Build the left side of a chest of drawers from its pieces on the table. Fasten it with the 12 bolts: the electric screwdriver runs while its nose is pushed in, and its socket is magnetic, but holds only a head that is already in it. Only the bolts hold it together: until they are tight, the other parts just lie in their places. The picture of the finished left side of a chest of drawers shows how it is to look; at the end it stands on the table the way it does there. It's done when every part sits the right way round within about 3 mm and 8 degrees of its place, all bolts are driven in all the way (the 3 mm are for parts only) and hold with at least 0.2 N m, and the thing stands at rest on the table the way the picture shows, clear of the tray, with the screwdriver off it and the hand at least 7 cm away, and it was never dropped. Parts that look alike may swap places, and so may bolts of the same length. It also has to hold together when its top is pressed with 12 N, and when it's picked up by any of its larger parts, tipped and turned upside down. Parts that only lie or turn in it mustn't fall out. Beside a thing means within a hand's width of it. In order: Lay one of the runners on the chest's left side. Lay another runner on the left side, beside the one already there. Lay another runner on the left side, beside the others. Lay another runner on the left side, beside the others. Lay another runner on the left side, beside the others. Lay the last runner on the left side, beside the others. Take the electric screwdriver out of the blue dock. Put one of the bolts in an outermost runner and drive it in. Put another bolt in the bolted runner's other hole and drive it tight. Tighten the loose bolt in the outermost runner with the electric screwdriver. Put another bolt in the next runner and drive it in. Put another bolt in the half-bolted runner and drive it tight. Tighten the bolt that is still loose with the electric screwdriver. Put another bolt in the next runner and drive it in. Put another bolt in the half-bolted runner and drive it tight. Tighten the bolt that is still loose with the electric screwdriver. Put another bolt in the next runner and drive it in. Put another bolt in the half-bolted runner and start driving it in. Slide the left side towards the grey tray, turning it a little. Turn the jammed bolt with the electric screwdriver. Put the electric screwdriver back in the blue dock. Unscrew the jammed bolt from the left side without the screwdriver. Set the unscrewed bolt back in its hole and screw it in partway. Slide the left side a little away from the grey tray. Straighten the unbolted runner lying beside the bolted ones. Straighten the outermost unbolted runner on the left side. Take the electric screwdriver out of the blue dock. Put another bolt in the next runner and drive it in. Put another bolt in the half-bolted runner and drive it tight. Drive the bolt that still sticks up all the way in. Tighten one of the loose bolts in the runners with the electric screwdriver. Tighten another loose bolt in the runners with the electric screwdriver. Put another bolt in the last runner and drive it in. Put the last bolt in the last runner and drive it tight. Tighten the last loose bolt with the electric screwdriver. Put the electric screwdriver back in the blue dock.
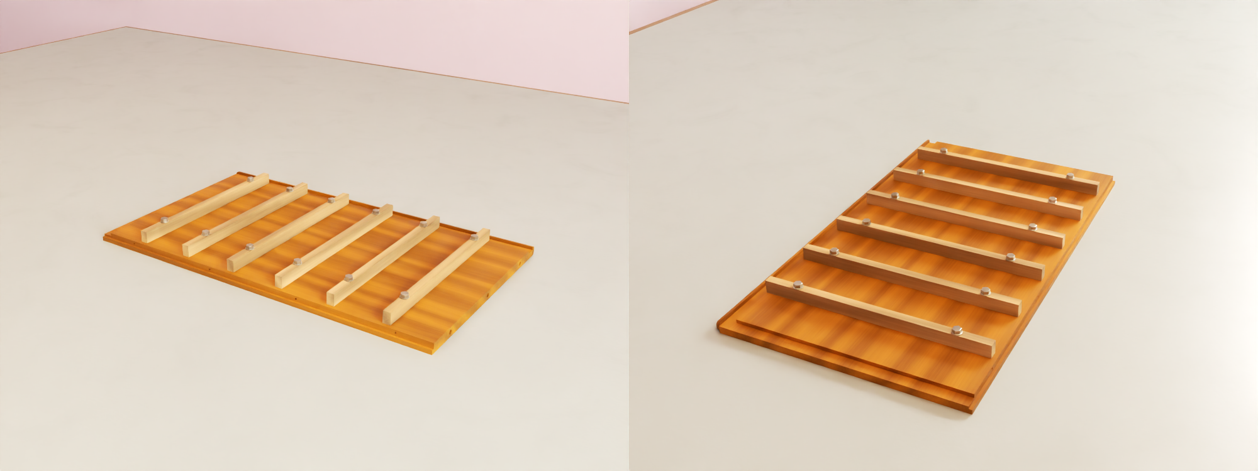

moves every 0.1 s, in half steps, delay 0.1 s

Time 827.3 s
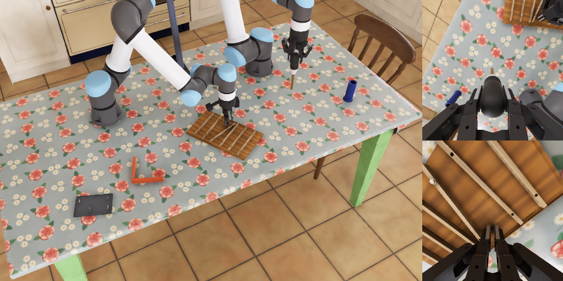C547 R513840596501600500479500598006 L585770617501600498411501545035

R500500500500500500514
R500500500499500502506
hold
hold
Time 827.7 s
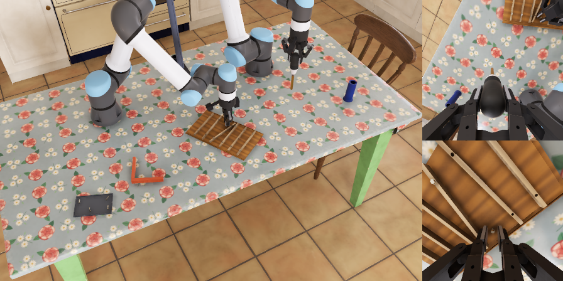C547 R513840596501600500479500598012 L585770617501600498411501545035

hold
hold
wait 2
R500498500501506498500
R500498500501516498500
